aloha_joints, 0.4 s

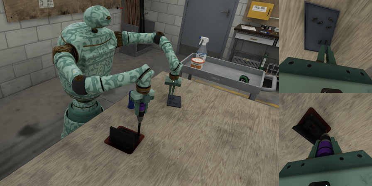R joints 96 30 -68 75 127 -133 -63, 616 -207 170, 1 0 -100, 44 90 0, 35. L joints 114 42 -122 85 122 -78 173, 577 285 42, 0 0 -100, -93 -36 0, 8. Torso joints 217. Base. Camera 1030 -970 784, -43 75 -50, 84 53 9
[1.984, 0.730, -2.121, 1.492, 2.130, -1.359, 3.014, 0.07, 1.680, 0.520, -1.191, 1.306, 2.220, -2.325, -1.095, 0.32, 0.217, 0.000, 0.000, 0.000]

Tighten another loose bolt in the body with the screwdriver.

[1.984, 0.728, -2.120, 1.489, 2.132, -1.361, 3.012, 0.08, 1.708, 0.531, -1.260, 1.303, 2.215, -2.249, -1.132, 0.23, 0.216, 0.000, 0.000, 0.000]
